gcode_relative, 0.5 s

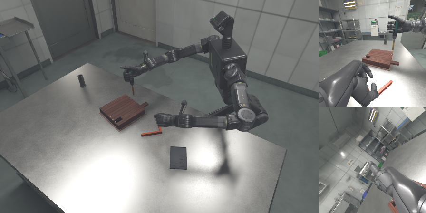R 705 156 287, 20 98 2, 98 -20 -1, 0, tips 66 95 80, 22 46 72, 5 44 72, -12 42 71, -29 46 72. L 520 366 123, 2 -61 -79, -96 20 -18, 6, tips 17 -32 107, 18 -62 108, 7 -44 74, -10 -40 66, -21 -39 60. Base. Camera 641 1258 1059, -9 -73 -68, -99 11 1

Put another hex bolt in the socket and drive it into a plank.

T1 G91 G1 X-0.4 Y1.9 Z-21.5 A-1.2 B-1.9 C1.0 S0.0
T2 G91 G1 X-25.0 Y79.3 Z-15.6 A13.7 B-1.9 C-14.3 S5.8
